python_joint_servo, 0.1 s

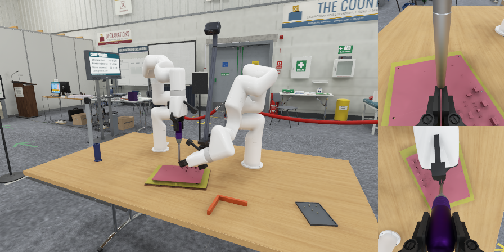R joints 44 1 2 105 0 74 -40, 398 18 290, 0 0 -100, 100 -8 0, 31. L joints -22 16 40 145 91 51 -155, 398 43 89, 0 -90 -43, -100 0 0, 2. Camera 1371 569 547, -87 -44 -23, -45 89 -1
right.servo_j([0.764, 0.022, 0.036, 1.835, 0.001, 1.288, -0.692])
right.gripper.move(0.031)
left.servo_j([-0.379, 0.282, 0.694, 2.524, 1.589, 0.882, -2.707])
left.gripper.move(0.002)

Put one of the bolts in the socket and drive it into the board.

right.servo_j([0.761, 0.021, 0.034, 1.834, 0.010, 1.285, -0.647])
right.gripper.move(0.000)
left.servo_j([-0.381, 0.281, 0.694, 2.524, 1.589, 0.885, -2.708])
left.gripper.move(0.000)
